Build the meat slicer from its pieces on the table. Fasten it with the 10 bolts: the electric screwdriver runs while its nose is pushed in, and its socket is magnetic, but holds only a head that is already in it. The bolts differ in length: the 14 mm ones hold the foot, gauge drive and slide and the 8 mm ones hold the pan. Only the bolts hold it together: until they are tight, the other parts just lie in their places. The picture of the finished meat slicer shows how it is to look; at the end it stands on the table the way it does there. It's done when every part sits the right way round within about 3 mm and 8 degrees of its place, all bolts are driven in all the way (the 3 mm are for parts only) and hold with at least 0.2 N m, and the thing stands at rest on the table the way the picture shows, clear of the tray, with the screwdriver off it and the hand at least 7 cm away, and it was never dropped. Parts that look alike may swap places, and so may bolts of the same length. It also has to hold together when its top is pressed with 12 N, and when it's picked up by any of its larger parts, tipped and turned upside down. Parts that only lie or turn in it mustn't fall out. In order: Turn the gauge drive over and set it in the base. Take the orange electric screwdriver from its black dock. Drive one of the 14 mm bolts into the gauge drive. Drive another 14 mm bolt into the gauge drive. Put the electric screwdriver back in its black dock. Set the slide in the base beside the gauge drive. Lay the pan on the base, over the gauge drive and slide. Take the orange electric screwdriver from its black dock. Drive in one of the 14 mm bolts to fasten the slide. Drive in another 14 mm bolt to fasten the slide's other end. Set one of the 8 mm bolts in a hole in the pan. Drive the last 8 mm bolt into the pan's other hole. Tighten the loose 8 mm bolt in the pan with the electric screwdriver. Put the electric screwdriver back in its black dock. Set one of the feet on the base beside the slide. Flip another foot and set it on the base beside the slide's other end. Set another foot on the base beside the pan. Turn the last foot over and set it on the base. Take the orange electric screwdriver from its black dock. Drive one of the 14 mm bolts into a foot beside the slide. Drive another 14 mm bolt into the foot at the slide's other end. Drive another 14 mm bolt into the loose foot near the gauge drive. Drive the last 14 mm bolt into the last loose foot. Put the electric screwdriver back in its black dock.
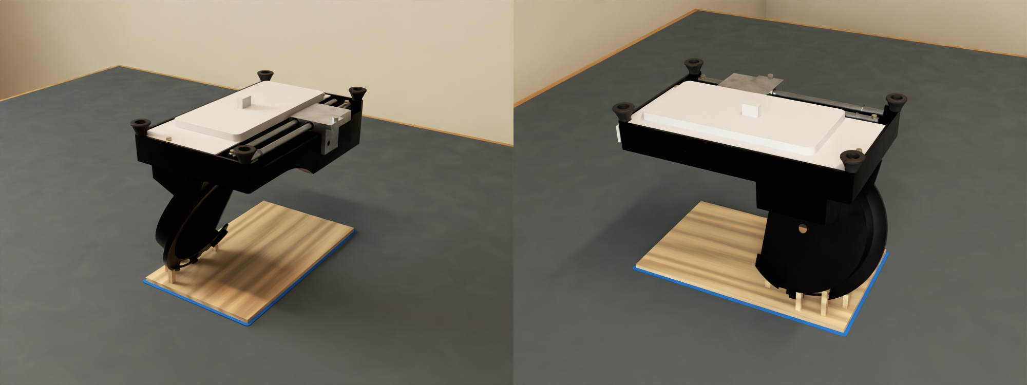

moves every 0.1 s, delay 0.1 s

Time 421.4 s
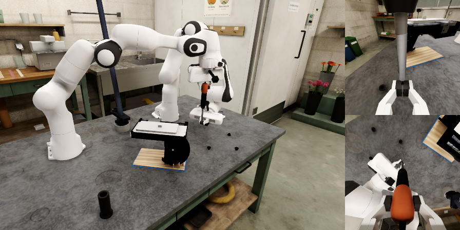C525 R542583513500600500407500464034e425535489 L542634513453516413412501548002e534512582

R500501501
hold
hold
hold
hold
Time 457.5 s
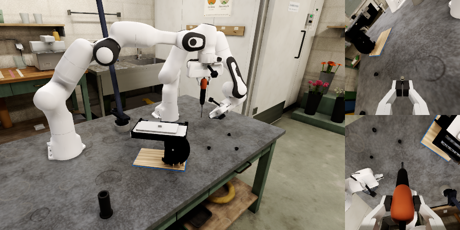C525 R540577513500600500407500464034e423533490 L560641549420538453476551583002e542517585

R500499500500500499500 L490493473507479516500
L489493472506479515500
L489492472506479515500
L489493473507479516500
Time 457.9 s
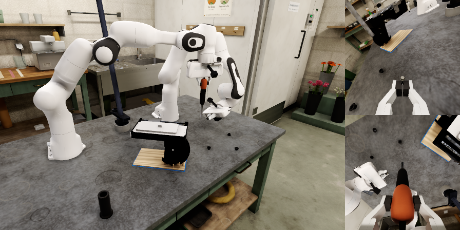C525 R540577513501600499407501464034e423532490 L554638537430527434442532575002e540515584

L489493473507478516500
L488494472507479515500
L489496473506482513500
L489497473505487509500
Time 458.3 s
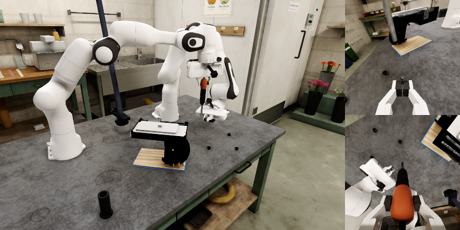C525 R540577513501600500407500464034e423532490 L549635526447522418418508556002e534512583

L489498475503492505500
L490498477501496502500
L491499483
L494498489
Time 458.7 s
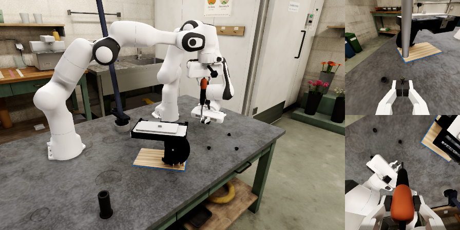C525 R540577513501600499407501464034e423532490 L544634516453522414412500548002e531511580

L498499495
hold
L500500500
hold
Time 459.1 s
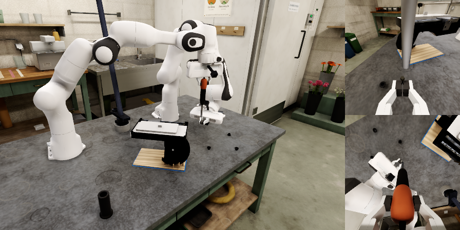C525 R540577513501600500407501464034e423532490 L542634514454522414412500548002e530510580

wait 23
R501501501
R502504501
R503509501
R503512501
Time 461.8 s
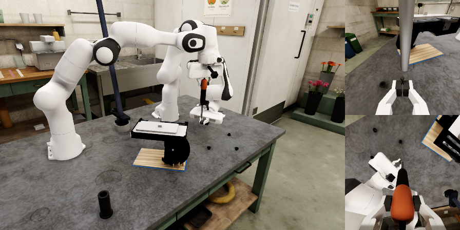C525 R541579514501600500407501464034e423533490 L542634514454522414412500548002e530510580

R502511500
R501506500 L500499500
R501502500
R500501500
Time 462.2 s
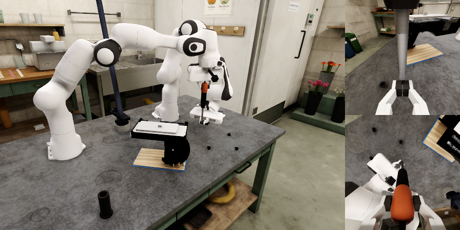C525 R542582514501600500407501464034e424533490 L542634514454522414412500547002e530510580

R500501499
R501501499
hold
R500501501
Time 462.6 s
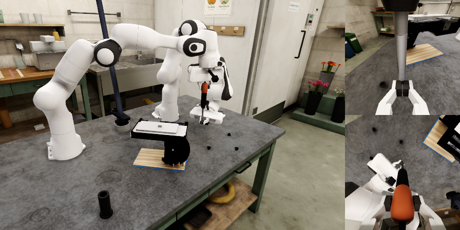C525 R542582514501600500407500464034e424534490 L542634514454522414412500547002e530510580

R499500501
R498500500
R499500499
R500501499
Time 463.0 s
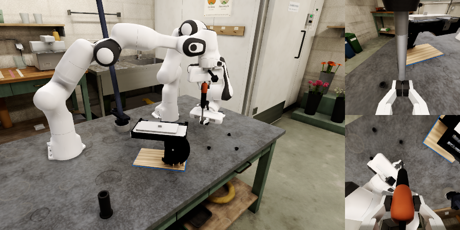C525 R542582514501600499407501464034e424533490 L542634514454522414412500548002e530510580

R501500500
R501500500
R501500501
hold
